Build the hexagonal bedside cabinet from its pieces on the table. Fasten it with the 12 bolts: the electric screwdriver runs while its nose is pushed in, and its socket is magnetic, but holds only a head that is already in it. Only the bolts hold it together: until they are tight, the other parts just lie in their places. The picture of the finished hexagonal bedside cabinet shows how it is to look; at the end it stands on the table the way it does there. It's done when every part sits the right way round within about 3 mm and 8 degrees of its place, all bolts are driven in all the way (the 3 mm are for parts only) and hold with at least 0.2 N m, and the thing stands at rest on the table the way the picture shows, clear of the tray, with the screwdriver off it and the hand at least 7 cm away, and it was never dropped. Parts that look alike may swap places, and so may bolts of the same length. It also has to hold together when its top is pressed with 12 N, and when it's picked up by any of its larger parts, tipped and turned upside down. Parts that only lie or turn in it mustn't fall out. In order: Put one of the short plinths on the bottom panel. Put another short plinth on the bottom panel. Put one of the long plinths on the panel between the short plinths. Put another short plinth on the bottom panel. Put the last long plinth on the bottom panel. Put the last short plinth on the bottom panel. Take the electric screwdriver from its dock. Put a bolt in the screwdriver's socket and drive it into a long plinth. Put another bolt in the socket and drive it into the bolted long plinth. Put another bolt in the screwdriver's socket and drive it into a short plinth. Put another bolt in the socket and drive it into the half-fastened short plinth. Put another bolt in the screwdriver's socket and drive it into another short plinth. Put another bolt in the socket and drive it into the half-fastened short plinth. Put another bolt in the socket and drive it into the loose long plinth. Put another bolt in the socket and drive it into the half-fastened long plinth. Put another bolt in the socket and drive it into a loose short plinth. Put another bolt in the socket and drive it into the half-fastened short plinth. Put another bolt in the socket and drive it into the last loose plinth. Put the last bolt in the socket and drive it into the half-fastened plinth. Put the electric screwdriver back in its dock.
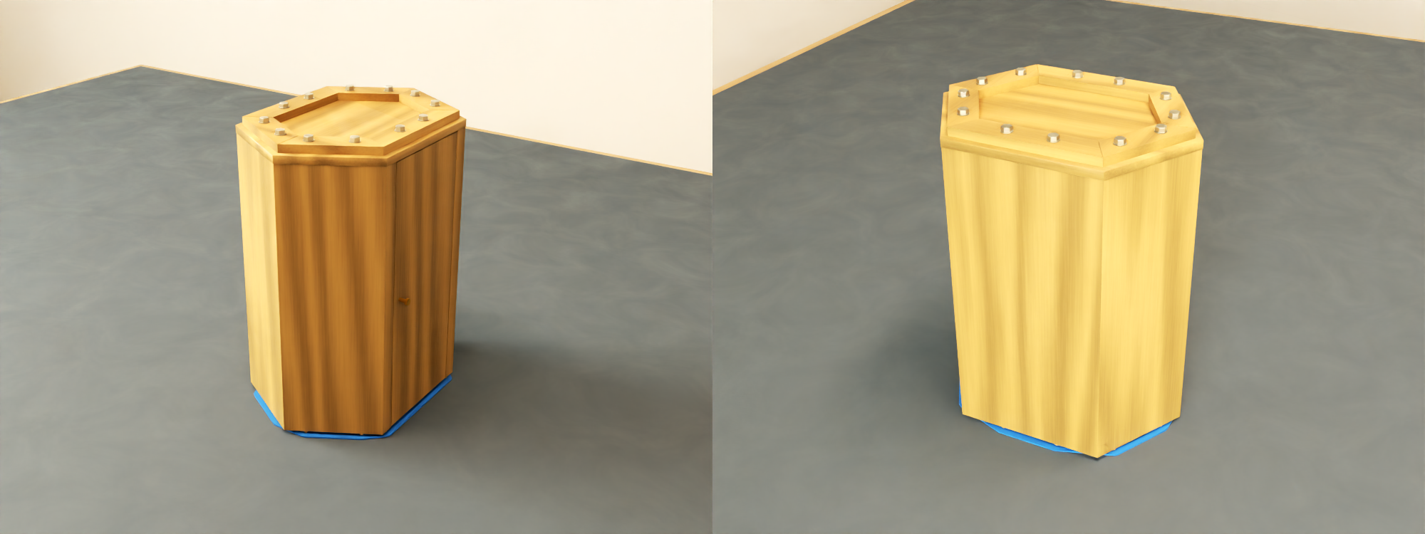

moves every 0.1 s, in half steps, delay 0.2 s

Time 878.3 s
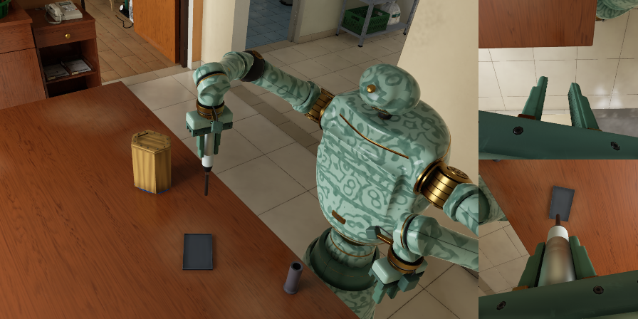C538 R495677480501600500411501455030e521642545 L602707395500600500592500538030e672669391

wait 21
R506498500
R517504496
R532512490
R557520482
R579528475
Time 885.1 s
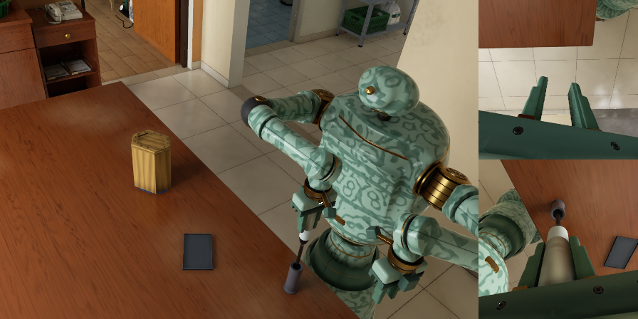C538 R566714453500600500411500455030e528663514 L602707395500600500592500538030e672670391

R503546500
R503546500
R502548501
R502552501
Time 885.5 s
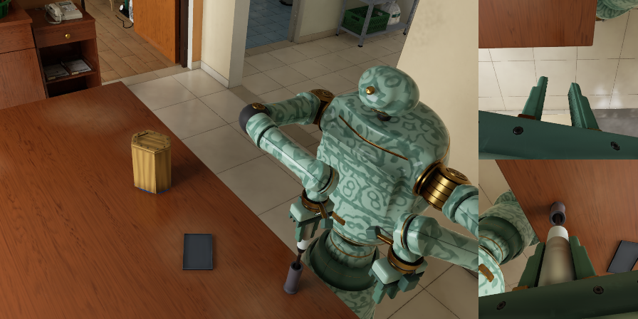C538 R566724452500600500411500455030e527668513 L602707395500600500592500538030e672670391

R502550501
R503548503
R503538503
R503524503
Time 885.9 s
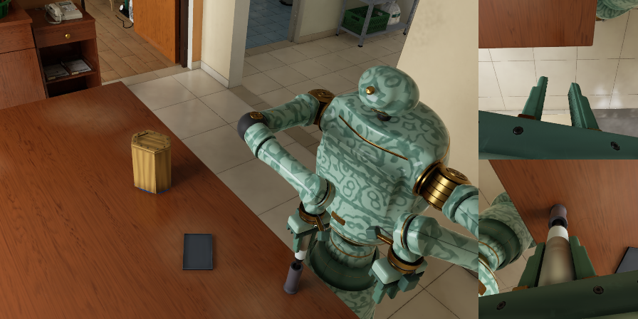C538 R566735452500600500411500455030e526675512 L602707395500600500592500538030e672670391

R502514501
R502510501
R500506500
hold
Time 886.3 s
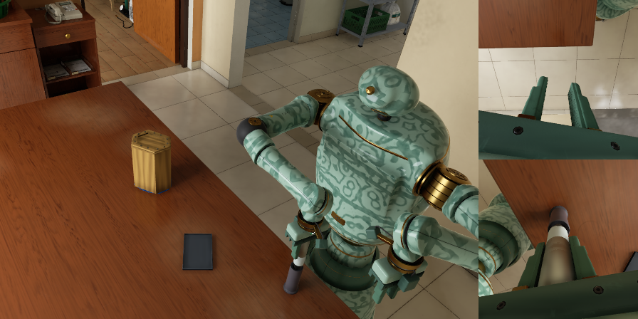C538 R567742452500600500411500455030e526679512 L602707395500600500592500538030e672670391

hold
hold
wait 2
R503500500498500499521
hold
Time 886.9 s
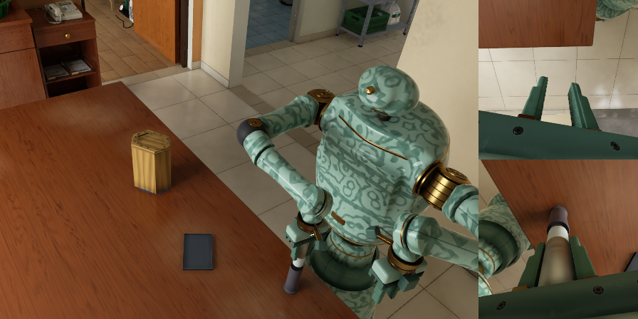C538 R566743453500600501411500455030e526680512 L602707395500600500592500538030e672670391

hold
R500500500500500500500
hold
R499490502
R500478503
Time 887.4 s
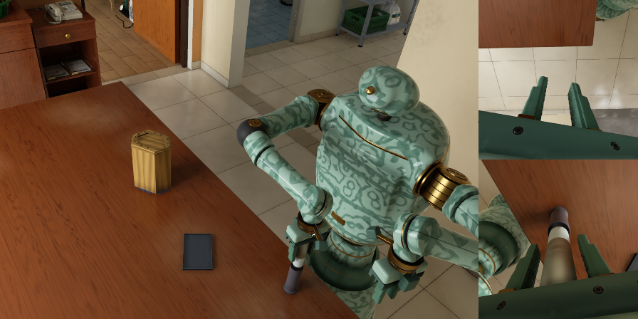C538 R567743452500600500411500455051e526680512 L602707395500600500592500538030e672670391

R500456503
R499432504
R499416504
R502412504e505452504
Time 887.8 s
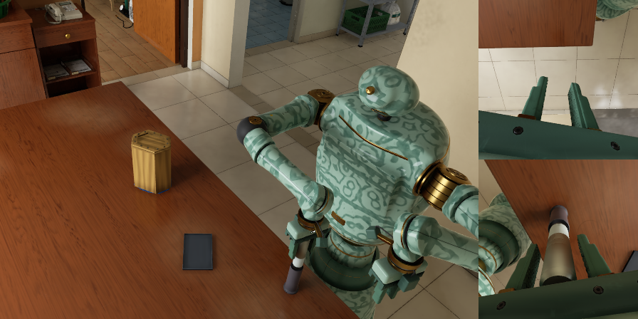C538 R567738453500600500411500455051e526677512 L602707395500600500592500538030e672670391

R503414503
R502418501
R500434500
R502456501
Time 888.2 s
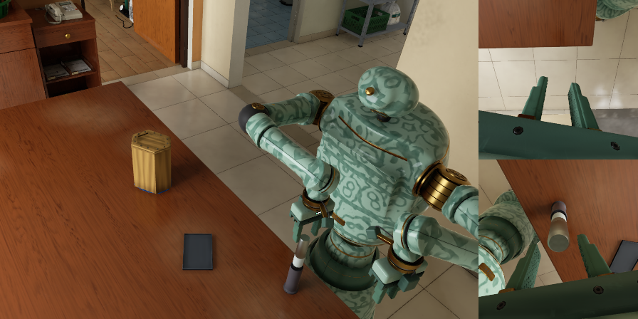C538 R567720453500600500411500455051e527667513 L602707395500600500592500538030e672670390

R500478500
hold
R500498500
hold
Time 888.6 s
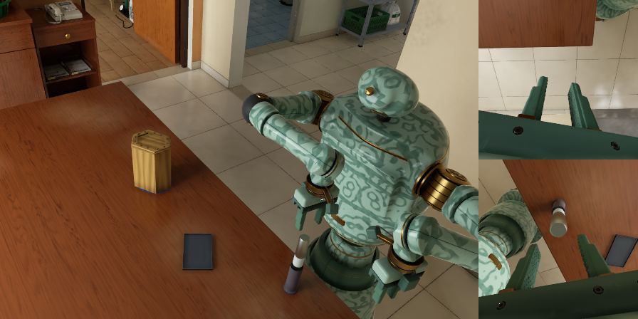C538 R567710453500600500411500455051e528660514 L602707395499600500592500538030e672670390

hold
hold
hold
hold
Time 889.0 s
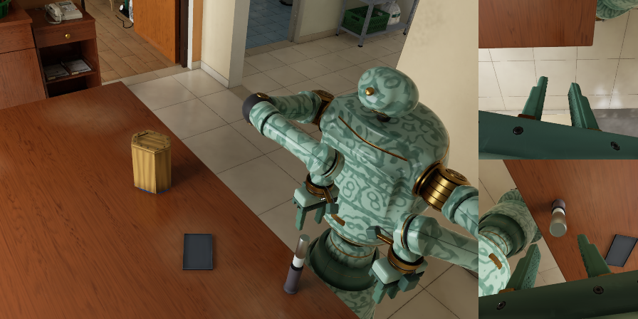C538 R566710453500600500411500455051e528660514 L602707395500600500592500538030e672670390

hold
hold
hold
hold
